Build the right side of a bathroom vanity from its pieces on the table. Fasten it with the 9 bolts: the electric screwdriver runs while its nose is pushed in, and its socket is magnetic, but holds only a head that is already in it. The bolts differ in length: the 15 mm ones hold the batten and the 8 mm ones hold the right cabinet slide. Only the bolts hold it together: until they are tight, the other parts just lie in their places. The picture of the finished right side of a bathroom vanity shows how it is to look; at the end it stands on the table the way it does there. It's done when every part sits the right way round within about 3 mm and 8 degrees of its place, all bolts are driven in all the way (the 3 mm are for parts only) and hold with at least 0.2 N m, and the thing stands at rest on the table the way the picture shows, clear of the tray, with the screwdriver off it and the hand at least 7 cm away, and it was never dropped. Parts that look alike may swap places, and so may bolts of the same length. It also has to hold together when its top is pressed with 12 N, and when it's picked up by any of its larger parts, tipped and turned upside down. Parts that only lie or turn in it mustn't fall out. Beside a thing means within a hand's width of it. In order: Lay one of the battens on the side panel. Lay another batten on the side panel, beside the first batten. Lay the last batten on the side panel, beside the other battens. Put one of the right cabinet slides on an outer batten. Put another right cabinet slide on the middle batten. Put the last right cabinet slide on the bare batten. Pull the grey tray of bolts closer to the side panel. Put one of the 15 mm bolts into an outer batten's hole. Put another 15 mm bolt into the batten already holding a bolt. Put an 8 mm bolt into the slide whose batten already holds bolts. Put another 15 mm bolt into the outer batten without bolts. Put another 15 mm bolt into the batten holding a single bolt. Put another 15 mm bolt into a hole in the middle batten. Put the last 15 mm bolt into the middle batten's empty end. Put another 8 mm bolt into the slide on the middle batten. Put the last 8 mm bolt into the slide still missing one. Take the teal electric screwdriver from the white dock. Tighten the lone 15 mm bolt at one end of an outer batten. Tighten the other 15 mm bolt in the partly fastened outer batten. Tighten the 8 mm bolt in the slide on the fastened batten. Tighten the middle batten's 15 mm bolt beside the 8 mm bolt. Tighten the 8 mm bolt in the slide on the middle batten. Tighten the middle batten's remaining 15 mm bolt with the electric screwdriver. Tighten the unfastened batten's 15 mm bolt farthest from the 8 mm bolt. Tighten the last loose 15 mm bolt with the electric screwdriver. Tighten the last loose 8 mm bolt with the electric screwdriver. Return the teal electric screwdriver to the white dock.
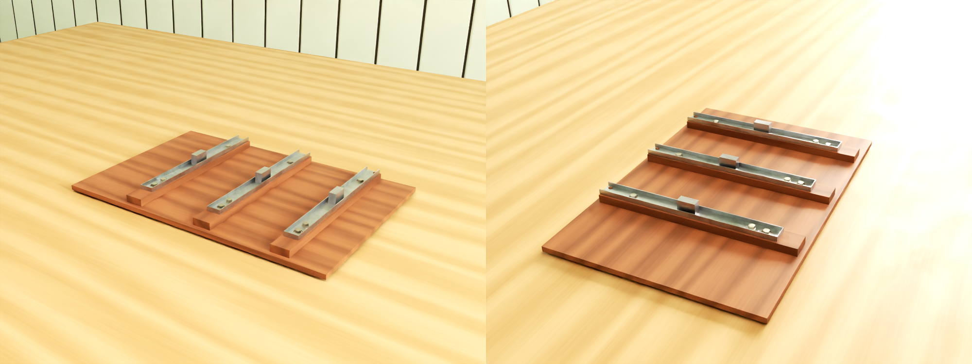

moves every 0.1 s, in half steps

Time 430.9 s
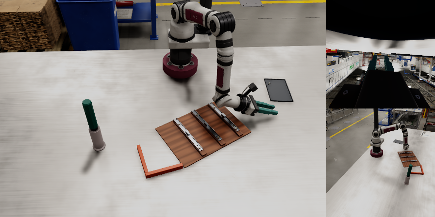C546 R618703444592537510490499599021

R499514497
R499516497
R500510500
R500504500
R500502500
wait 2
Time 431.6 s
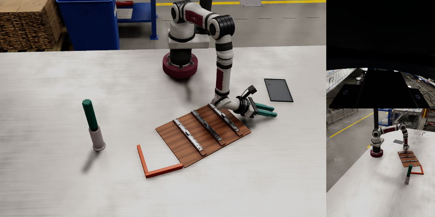C546 R618705444592537510490499599021

hold
hold
hold
hold
hold
hold
R500500500500500500479
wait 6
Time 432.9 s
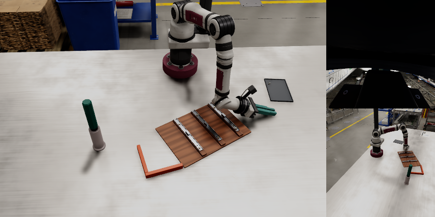C546 R618705444592537510490499599006

hold
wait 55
R498488499
R496470500499498502500
R490456509491486505500
R481452522482470507500
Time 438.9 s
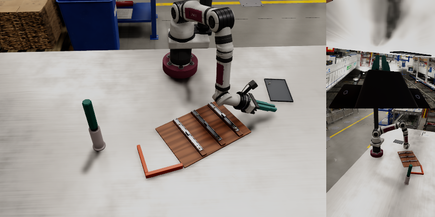C546 R616699445591540514484503599006

R470464528471456511500
R457488527467448516500
R448504518463446519500
R440510511461446520500
R432512500461448520500
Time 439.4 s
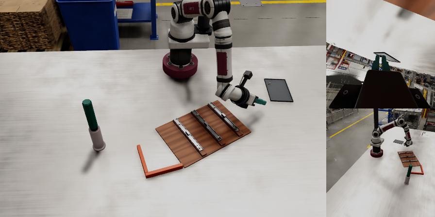C546 R605696450575557533446524581006

R425514486462450522500
R419514475461450524500
R416510463458450525500
R416506454458450525500
R414500442457452527500
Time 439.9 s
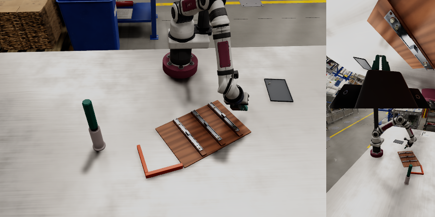C546 R583698441543583535411532534006

R414496433457454527500
R414494427459456528500
R418490424462458527500
R420482423464460528500
R426482425464464526500
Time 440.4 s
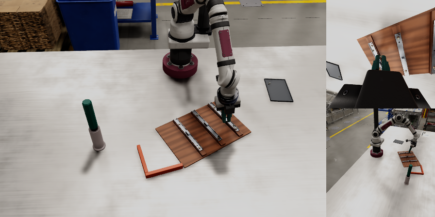C546 R562695423514598514402515490006

R434490427467468525500
R447504441475474522500
R467520466485484513500
R483524484490492507500
R494516495
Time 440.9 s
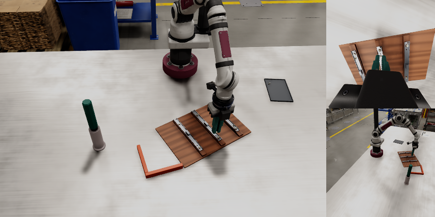C546 R552698413500600500404500473006

hold
hold
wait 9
R502506501
R504516502
R504516502
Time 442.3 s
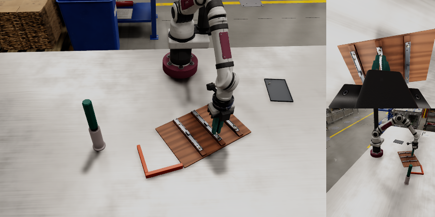C546 R553700413500600500404500473006

R501512503
R499508502
R499508502
R500506500
hold
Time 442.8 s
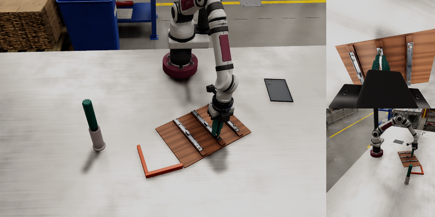C546 R553702414500600499404500473006

hold
hold
hold
hold
hold
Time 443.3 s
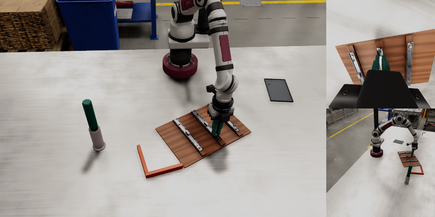C546 R553702414500600499404500473006

hold
R500502500500500500514
R500502500500500500504
hold
hold
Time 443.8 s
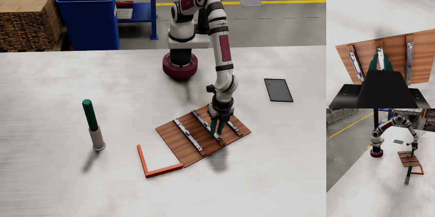C546 R553702414500600499404500473012

hold
hold
hold
hold
hold
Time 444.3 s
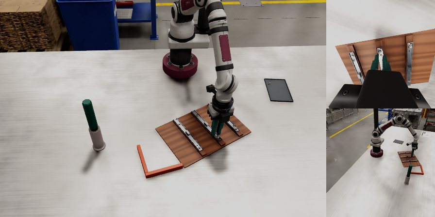C546 R553702414500600499404500473011

hold
hold
hold
hold
hold
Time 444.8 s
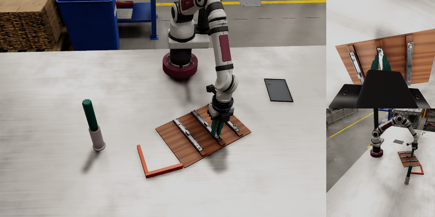C546 R553702414500600499404500473011

hold
hold
hold
hold
hold
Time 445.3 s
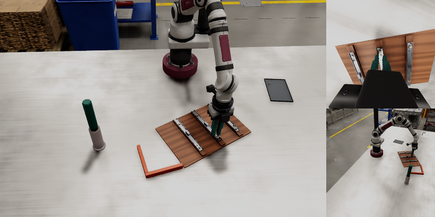C546 R553702414500600499404500473011

hold
hold
hold
hold
hold
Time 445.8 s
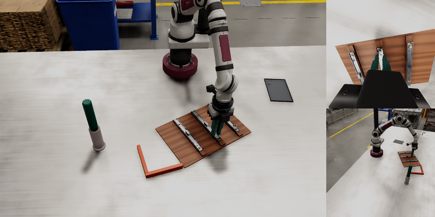C546 R553702414500600499404500473011

hold
hold
hold
hold
hold
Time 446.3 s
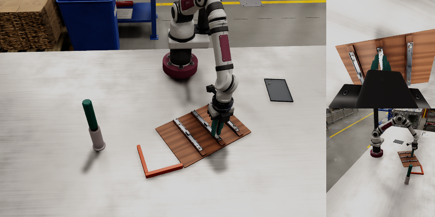C546 R553702414500600499404500473011

hold
hold
hold
hold
hold
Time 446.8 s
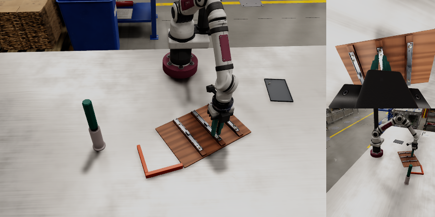C546 R553702414500600499404500473011

hold
hold
hold
hold
hold
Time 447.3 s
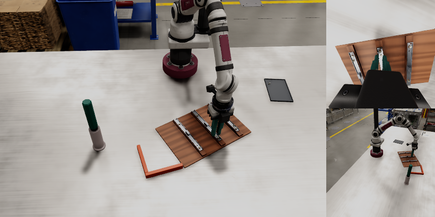C546 R553702414500600499404500473011

hold
hold
hold
hold
hold
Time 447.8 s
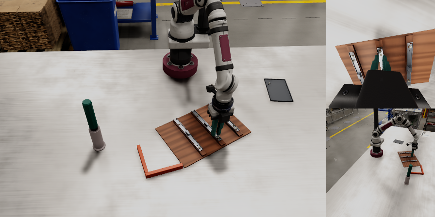C546 R553702414500600499404500473011

hold
hold
hold
hold
hold
